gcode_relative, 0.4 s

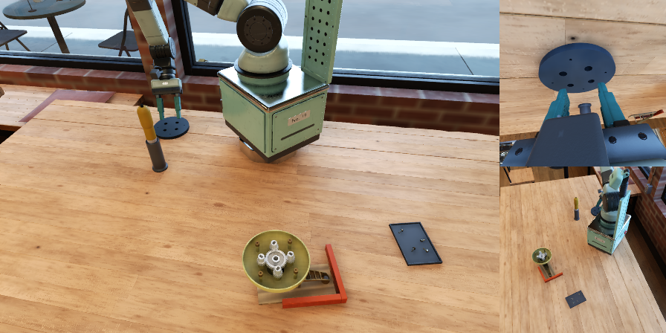R 220 -282 51, 27 49 -83, -87 49 1, 47. Camera 496 680 667, -39 -63 -67, -83 55 -4

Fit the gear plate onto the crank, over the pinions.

G91 G1 X4.9 Y1.1 Z-0.6 A3.5 B-2.5 C-15.6 S47.1
